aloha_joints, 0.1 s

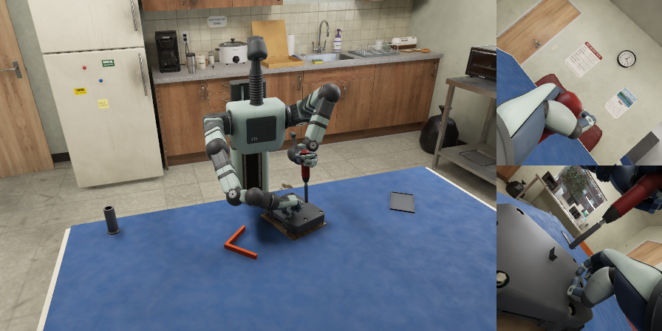R joints 95 10 25 44 -59 -43 -51, 589 -3 831, 0 47 -88, 0 88 47, 0, tips 14 30 91, 16 49 92, 5 37 62, -8 34 55. L joints 129 7 28 115 -37 87 33, 583 15 1056, 67 -69 27, -70 -71 -7, 0, tips 19 -22 102, 17 -28 99, 4 -39 70, -9 -35 65. Torso joints 608. Base. Camera 1670 -461 1615, -87 22 -44, 26 97 -3
[2.245, 0.130, 0.482, 2.008, -0.641, 1.527, 0.578, 0.00, 0.019, -0.022, 0.102, 0.017, -0.028, 0.099, 0.004, -0.039, 0.070, -0.009, -0.035, 0.065, 1.661, 0.180, 0.434, 0.762, -1.033, -0.754, -0.883, 0.00, 0.014, 0.030, 0.091, 0.016, 0.049, 0.092, 0.005, 0.037, 0.062, -0.008, 0.034, 0.055, 0.608, 0.000, 0.000, 0.000]

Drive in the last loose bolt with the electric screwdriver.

[2.159, 0.124, 0.646, 1.979, -0.597, 1.579, 0.466, 0.01, 0.017, -0.043, 0.096, 0.022, -0.007, 0.081, 0.005, -0.036, 0.061, -0.009, -0.033, 0.055, 1.660, 0.180, 0.434, 0.761, -1.032, -0.755, -0.883, 0.00, 0.014, 0.030, 0.091, 0.015, 0.049, 0.092, 0.005, 0.037, 0.061, -0.008, 0.034, 0.055, 0.608, 0.000, 0.000, 0.000]
